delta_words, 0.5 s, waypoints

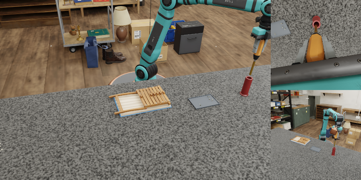R 639 567 1145, 0 100 0, 96 0 28, 31. Base. Camera 855, 0 58 81, 100 0 0

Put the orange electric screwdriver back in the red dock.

R right 4 down 66 away 3 tipaway 0 close 10 B500500500
